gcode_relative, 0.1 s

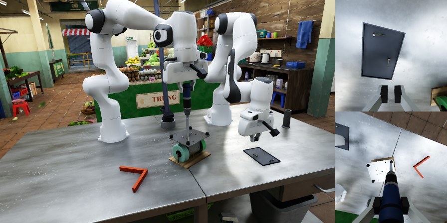R 509 -41 363, 1 1 -100, 31 -95 -1, 31. L 519 290 91, 0 -6 -100, 24 -97 6, 11. Camera 1300 -319 541, -92 23 -31, 25 97 -5

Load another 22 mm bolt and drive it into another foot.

T1 G91 G1 X0.0 Y0.0 Z0.0 A0.0 B0.0 C0.0 S0.0
T2 G91 G1 X1.0 Y0.5 Z-13.6 A0.9 B0.0 C-1.8 S10.7
